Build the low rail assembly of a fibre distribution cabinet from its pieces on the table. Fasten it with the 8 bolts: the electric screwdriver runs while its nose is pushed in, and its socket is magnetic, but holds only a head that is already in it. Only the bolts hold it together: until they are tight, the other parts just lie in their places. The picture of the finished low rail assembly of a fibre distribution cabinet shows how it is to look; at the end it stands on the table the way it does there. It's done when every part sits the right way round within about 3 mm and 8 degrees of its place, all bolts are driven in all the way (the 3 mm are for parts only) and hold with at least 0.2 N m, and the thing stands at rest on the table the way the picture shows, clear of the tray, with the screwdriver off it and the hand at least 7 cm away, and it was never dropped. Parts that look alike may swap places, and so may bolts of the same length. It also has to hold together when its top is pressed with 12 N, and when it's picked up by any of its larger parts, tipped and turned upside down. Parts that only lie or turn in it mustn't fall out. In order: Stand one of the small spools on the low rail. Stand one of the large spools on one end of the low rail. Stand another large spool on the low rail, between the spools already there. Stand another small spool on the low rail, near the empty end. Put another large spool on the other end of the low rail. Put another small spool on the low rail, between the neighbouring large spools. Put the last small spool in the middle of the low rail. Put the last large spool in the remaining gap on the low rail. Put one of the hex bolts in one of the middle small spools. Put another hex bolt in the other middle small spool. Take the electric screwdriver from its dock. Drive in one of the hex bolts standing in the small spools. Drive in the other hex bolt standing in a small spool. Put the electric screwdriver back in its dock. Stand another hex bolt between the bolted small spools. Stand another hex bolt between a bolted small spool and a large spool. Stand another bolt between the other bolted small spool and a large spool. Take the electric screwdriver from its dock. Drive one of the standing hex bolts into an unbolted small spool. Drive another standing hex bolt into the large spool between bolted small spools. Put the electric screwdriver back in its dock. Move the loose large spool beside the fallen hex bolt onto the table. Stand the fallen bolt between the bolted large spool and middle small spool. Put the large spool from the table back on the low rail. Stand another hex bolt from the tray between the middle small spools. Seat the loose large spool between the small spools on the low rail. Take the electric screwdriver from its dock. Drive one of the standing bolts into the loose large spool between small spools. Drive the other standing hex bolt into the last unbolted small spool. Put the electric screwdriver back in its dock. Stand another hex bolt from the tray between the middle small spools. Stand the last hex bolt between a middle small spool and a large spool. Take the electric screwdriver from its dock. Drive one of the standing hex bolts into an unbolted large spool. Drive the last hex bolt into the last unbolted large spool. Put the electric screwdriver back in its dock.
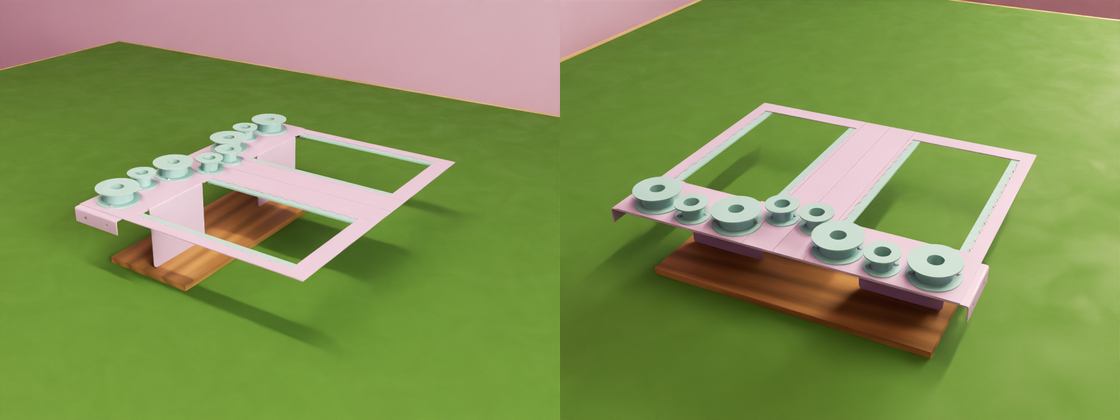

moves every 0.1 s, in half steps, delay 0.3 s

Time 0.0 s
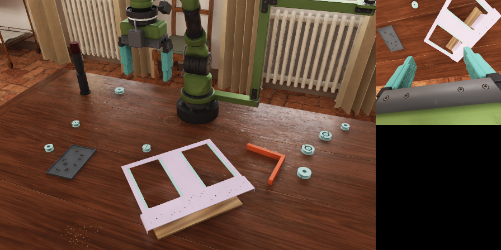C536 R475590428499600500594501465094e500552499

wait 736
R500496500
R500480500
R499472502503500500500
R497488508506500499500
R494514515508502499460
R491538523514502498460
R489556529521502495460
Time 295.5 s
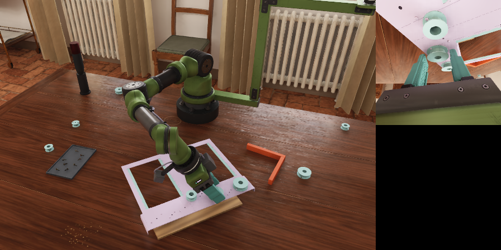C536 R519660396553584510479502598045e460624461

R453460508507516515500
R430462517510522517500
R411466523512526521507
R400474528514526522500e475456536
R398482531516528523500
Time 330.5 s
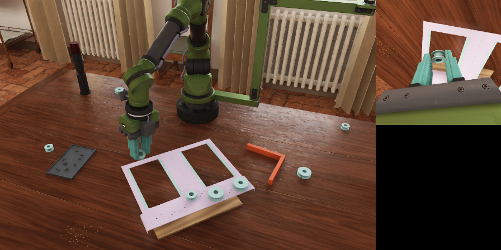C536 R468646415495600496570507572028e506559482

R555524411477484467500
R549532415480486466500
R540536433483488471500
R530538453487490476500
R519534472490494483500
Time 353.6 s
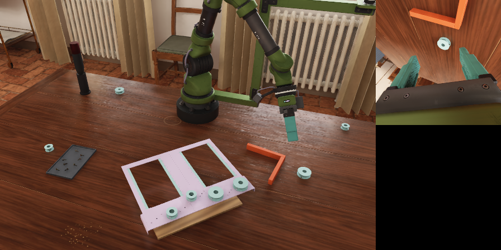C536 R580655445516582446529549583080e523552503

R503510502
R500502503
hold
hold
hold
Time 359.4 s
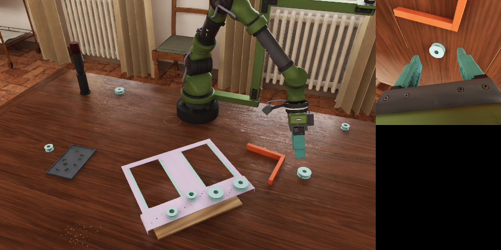C536 R585665439510593464522533592071e527559486

R509516480526496508500
R511518481525496506500
R509518484521496505500
R507516490517496504500
R505512496510498502500
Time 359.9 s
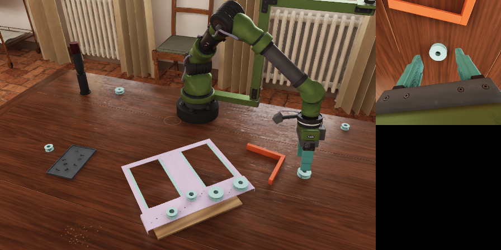C536 R588670433503599489516511598065e527570471

R501506498
hold
R498500499500500500500
hold
hold
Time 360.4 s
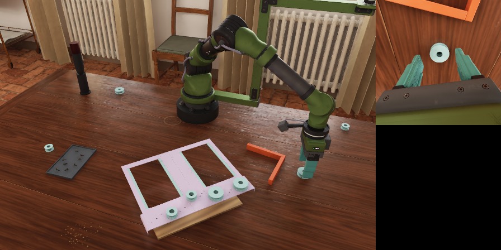C536 R589673431501600500514500599065e529577465

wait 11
R502504501
R502510501
R500516503
R501522506
R500524503
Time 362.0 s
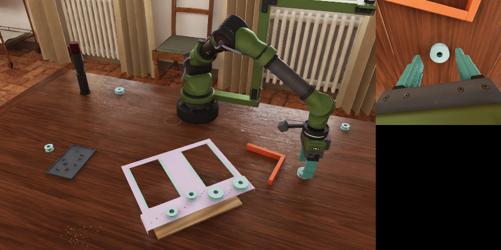C536 R589673431501600500514500599065e529578465

R500520500
R500512500
hold
R502502501
R502500501500500500497
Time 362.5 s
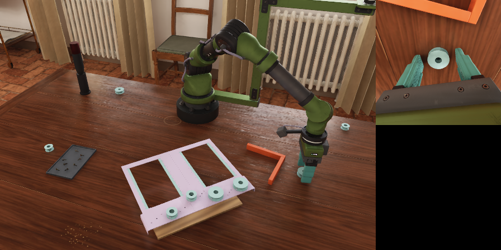C536 R589679432501600500514500599065e530580463

hold
hold
hold
hold
R500500500500500500497
hold
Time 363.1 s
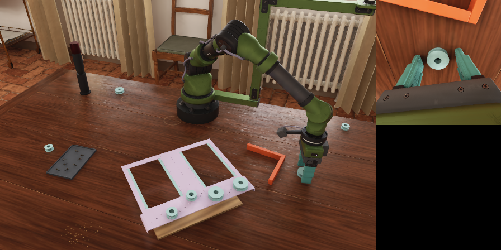C536 R589679432501600500514500599064e531580463

R500500500500500500497
hold
R500500500500500500497
hold
R500500500500500500497
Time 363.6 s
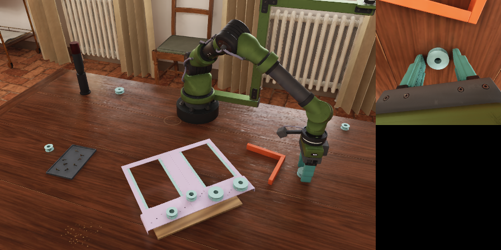C536 R589679432501600500514500599056e531580463

hold
R500500500500500500497
hold
R500500500500500500497
hold
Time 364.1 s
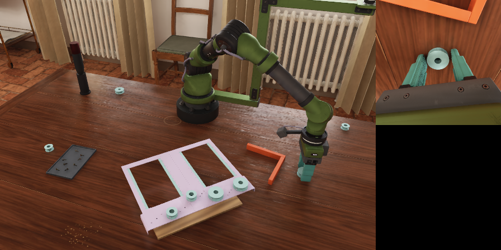C536 R589679432501600500514500599050e531580463

R500500500500500500497
hold
R500500500500500500497
hold
hold
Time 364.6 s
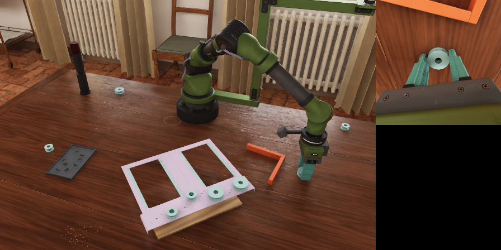C536 R589679432501600500514500599041e531580463

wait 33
R500496500
R498478499
R493456495
R482438490
R471424485
R462418481502502501500
R454420475e459470520
